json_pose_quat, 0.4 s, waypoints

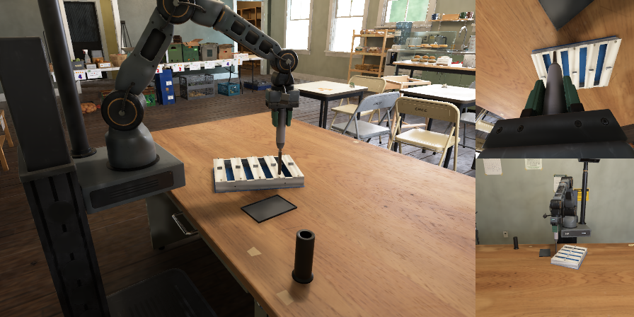R 491 -186 240, 0 0 -100, -89 46 0, 30. Base. Camera -169 -914 514, 52 77 -38, 83 -56 -2
{"arm": {"position": [0.491, -0.186, 0.240], "rotation": [0.000, 0.521, -0.854, 0.001], "gripper": 0.030}, "base": [0.000, 0.000, 0.000]}

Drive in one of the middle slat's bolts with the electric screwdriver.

{"arm": {"position": [0.469, -0.173, 0.245], "gripper": 0.001}}
